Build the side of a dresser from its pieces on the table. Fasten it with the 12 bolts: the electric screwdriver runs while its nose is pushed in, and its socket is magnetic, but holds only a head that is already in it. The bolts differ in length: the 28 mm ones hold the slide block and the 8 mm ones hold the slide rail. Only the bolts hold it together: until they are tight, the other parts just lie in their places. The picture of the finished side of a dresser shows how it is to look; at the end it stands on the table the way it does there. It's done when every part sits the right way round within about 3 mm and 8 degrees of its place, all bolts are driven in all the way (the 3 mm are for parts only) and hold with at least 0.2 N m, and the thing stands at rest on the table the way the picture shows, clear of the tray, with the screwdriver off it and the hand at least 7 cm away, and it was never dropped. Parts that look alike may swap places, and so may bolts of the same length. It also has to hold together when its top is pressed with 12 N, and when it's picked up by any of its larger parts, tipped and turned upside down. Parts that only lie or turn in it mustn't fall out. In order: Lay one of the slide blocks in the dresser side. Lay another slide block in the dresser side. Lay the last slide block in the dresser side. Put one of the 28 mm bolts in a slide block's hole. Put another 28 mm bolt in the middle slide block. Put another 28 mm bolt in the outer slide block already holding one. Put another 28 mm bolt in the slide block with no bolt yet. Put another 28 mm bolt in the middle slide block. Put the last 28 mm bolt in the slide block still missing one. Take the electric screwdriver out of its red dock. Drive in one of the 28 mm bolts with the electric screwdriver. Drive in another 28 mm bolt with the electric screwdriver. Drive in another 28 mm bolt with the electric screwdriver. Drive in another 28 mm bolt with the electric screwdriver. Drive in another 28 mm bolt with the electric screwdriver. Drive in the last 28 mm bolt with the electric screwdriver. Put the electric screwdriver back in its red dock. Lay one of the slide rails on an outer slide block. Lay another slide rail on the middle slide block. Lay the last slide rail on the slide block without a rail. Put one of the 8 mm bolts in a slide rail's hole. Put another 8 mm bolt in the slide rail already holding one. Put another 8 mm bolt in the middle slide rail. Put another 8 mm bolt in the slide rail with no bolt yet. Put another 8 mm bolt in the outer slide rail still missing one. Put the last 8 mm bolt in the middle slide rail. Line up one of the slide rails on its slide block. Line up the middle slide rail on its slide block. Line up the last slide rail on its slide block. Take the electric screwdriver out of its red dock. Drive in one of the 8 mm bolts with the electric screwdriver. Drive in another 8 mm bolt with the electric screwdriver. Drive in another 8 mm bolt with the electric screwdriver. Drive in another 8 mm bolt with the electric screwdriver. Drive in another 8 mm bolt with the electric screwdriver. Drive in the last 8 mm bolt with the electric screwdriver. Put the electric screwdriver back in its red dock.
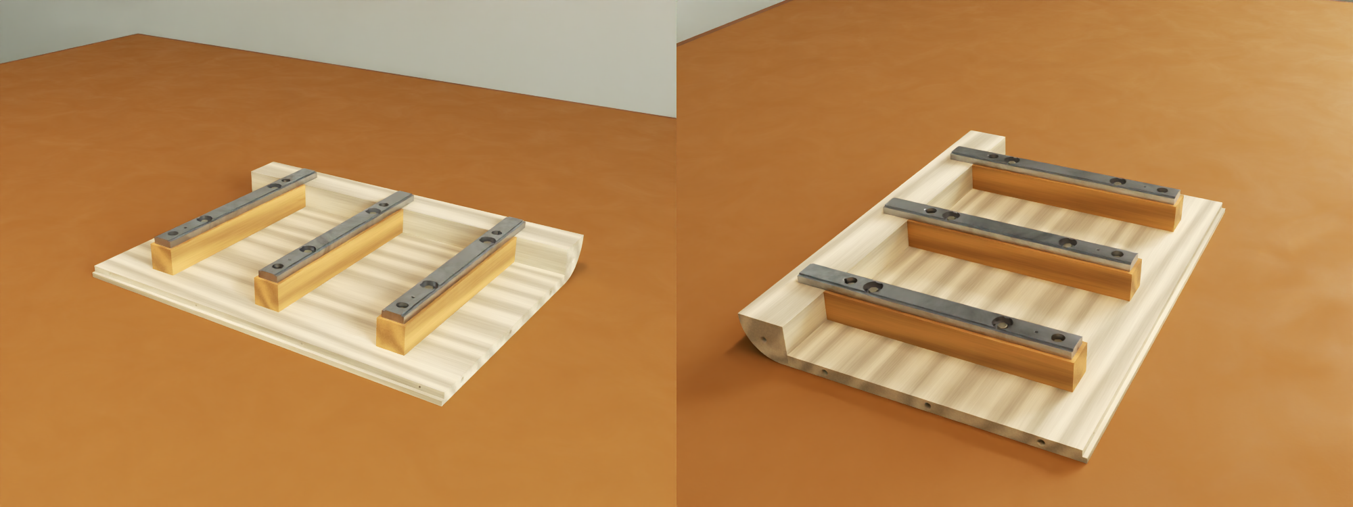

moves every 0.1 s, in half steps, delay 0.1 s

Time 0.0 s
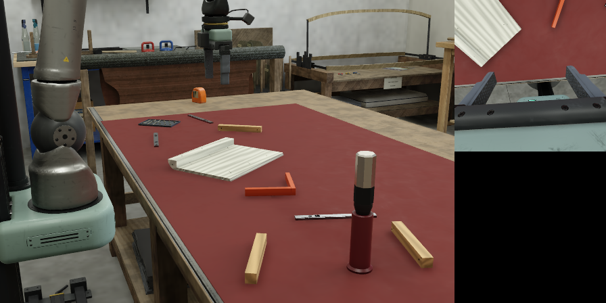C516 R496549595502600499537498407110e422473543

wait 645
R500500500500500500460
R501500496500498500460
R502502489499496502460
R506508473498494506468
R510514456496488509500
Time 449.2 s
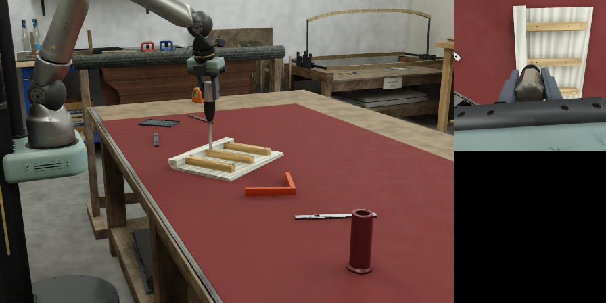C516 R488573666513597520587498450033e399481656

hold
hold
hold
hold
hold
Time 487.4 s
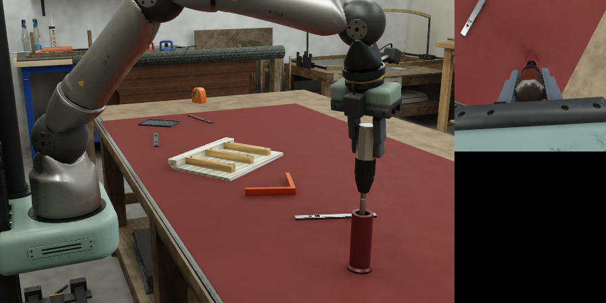C516 R565569481517597516574498433033e473496499

R498542499
R498530499
R500520500
R500518500
R500510500
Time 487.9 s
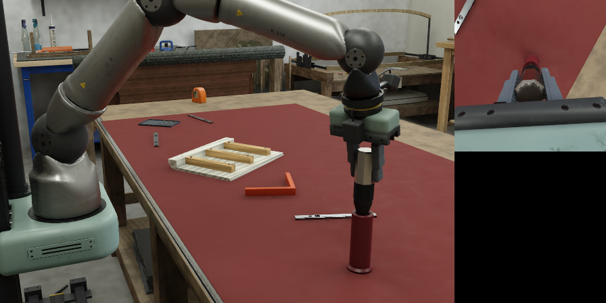C516 R565578481517597516574498433033e474498498

R500504500
hold
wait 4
R498502499500500500523
hold
R500502500
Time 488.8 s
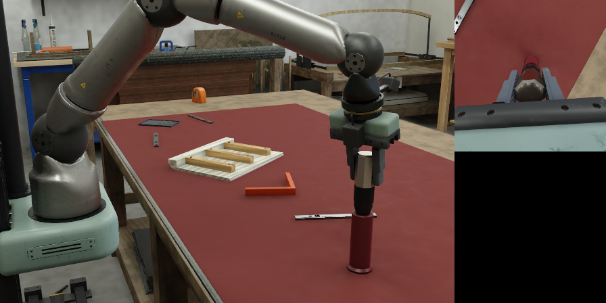C516 R565579481518597516574498432056e474498498

hold
hold
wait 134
R500498500
R498494499
R498486499
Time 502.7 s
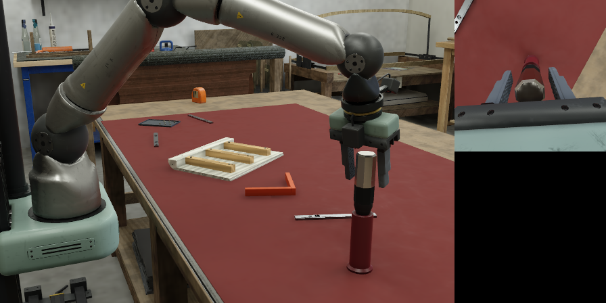C516 R565578481517597516574498433056e474498498

R496472495
R494458494
R491442492500502500500
R492434497499504502500
R492430512499506502500
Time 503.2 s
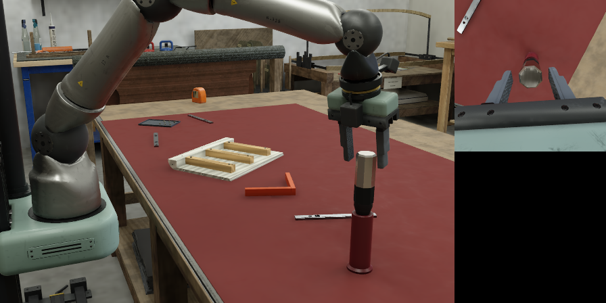C516 R563565479517597516573498431056e471495499

R496438531498512503476
R497454551495520504500
R500478569496524507500
R502502583496528507500
R505524587496532507500
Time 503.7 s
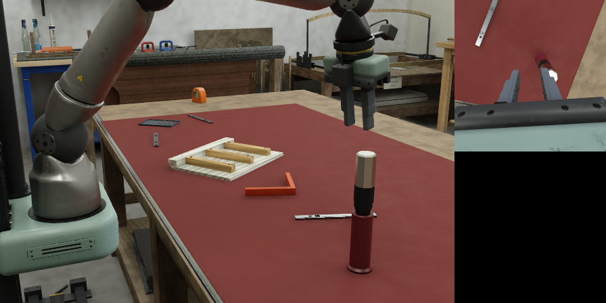C516 R563556495516598509558498419032e468490509

R503542586494530508500
R501556582494528508500
R501566578496528507500
R501570575498526506500
R501576568498524506500
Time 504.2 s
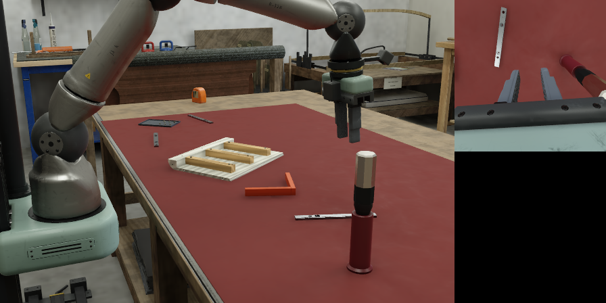C516 R564572517510599502534498406032e471492521

R501580563498522506500
R502580559498520506500
R501584553498518506500
R500588548499518504500
R498592542499516504500
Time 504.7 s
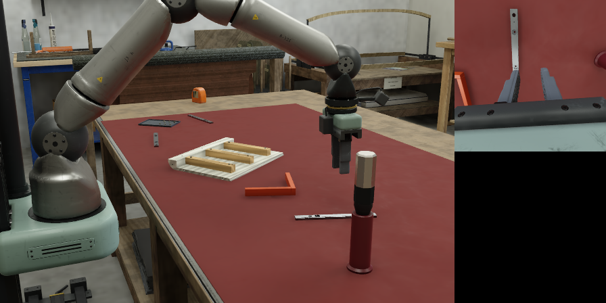C516 R565595532504600499515498401032e480499529

R500592536501512503500
R502584530501510503500
R502566523501508503500
R502548516500504500500
R500528507
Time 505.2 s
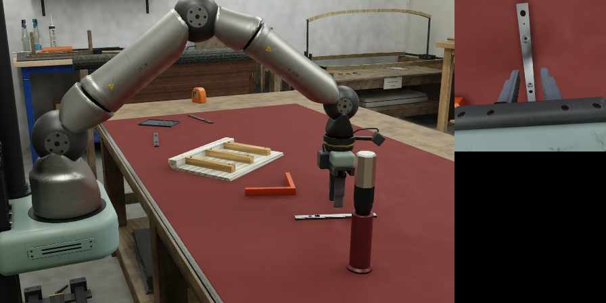C516 R565615539501600498507498400032e487508534

R501514503
hold
hold
hold
R500500500
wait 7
R500502500
R500504500
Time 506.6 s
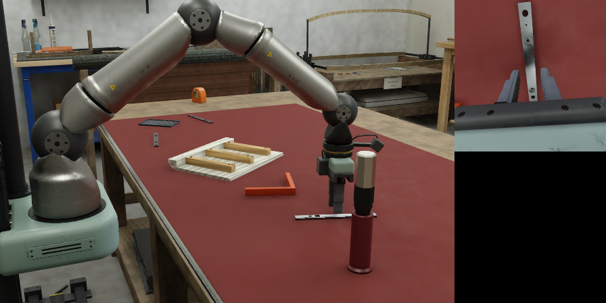C516 R565617540502600498507498400032e488509534

R500510500
R500520500
R501524498
R500518500
R500508500
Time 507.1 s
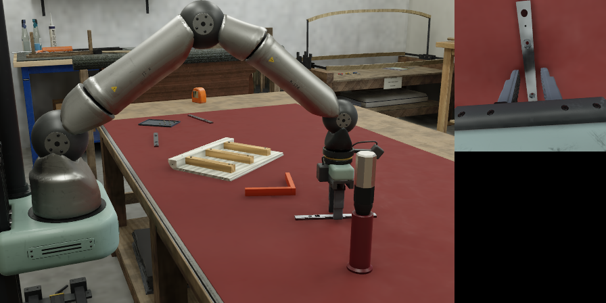C516 R565622540502600498507498400032e490511535

hold
R500502500500502500468
hold
R500500500500500500500
hold
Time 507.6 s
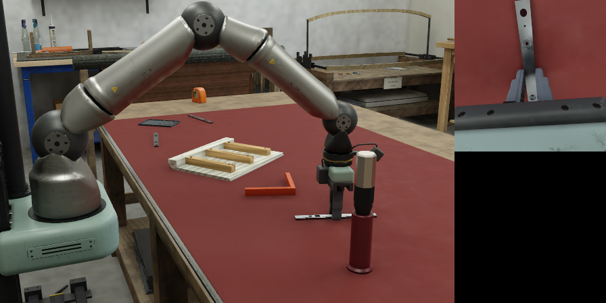C516 R565622540502600498506498400016e490512535

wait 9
R500498500
R500496500
R499490502
R496480507
R488472514500502500500
R476468529500506500500
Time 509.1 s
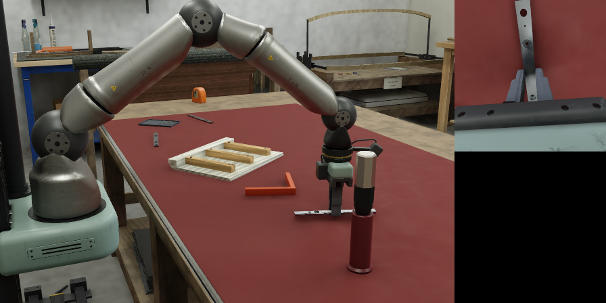C516 R564618541502600498506498400016e488509535

R462466547500510500500
R449470562499512502500
R439476570499514502500
R435480577500516500500
R435482579500516500500
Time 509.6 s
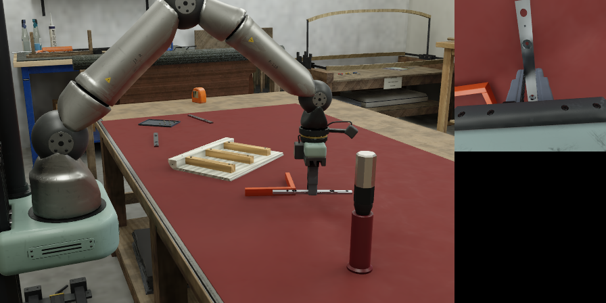C516 R550611558502600498494498400016e476499544

R434486581502516501500
R434488578502516501500
R432488577500516500500
R432490580500514500500
R432492580500514500500
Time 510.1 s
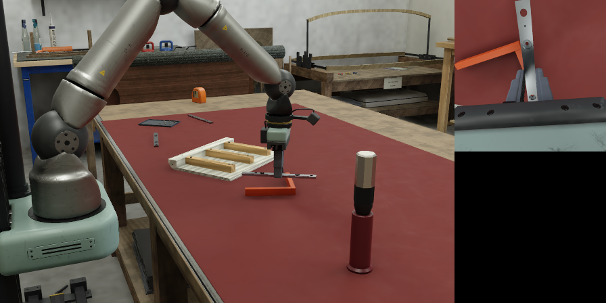C516 R532608580501600498479498402016e464493554

R434496578499516502500
R432496580500516500500
R431496582502516501500
R432498580502516501500
R435500579500516500500
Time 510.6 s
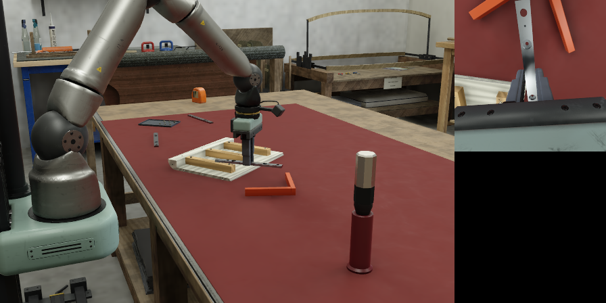C516 R514607601501600498464498407016e453491563

R432500580500514500500
R432500580500514500500
R434504578502516501500
R435508577502516501500
R442512569500514500500
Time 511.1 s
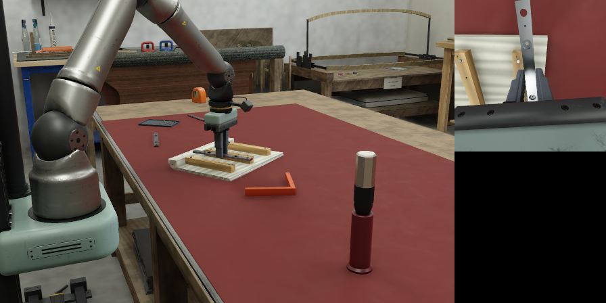C516 R496608623500600498450498413016e444492572

R451514559500510500500
R465518542500508500500
R481516526
R491510513500502500500
R497506505
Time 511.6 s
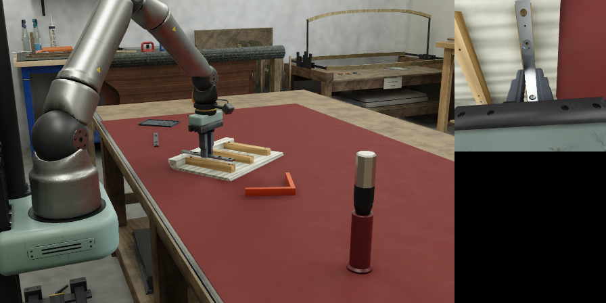C516 R487612633500600497445498417016e440496579

hold
hold
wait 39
R500502500
R500504500
R499508502
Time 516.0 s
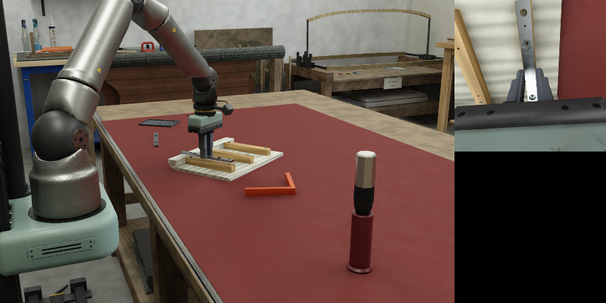C516 R487613633500600497445498417016e440496579

R499508502
R500508500
R500506500
R500504500
R500502500
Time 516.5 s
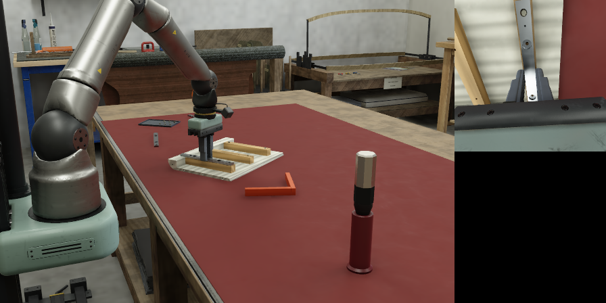C516 R487615633500600497445498417016e441497580

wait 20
R500502500
hold
hold
hold
hold
hold
hold
hold
hold
hold
hold
hold
hold
hold
hold
hold
hold
hold
R500504500500500500515
R500504500500500500512
R500502500
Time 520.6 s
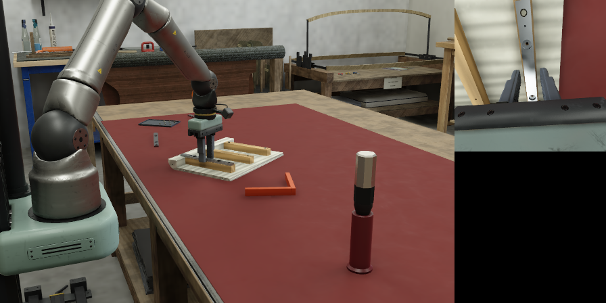C516 R487615633500600497445498417028e441497580

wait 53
R500498500
R500494500
R498486503500502500500
R496478507
R489472519502506501500
